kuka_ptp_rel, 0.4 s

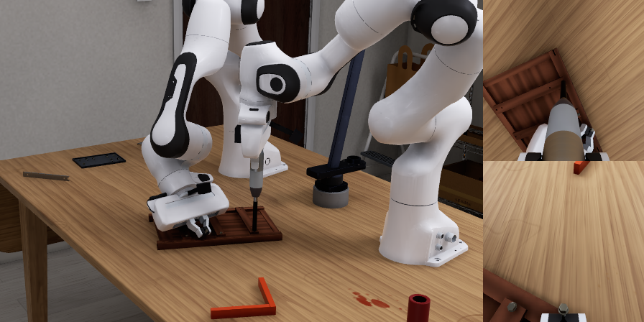R joints 44 34 -5 123 106 43 31, 455 56 36, -7 77 -63, 100 7 -2, 2. L joints -80 34 119 157 -40 49 27, 333 104 209, 0 0 -100, 71 71 0, 32. Camera 1359 1529 774, -54 -78 -31, -83 56 2

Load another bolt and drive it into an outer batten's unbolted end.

R: PTP_REL {A1 3.09, A2 -1.00, A3 -0.80, A4 -0.81, A5 -7.99, A6 -5.99, A7 6.67}
R: GRIP(0.0)
L: GRIP(0.4)
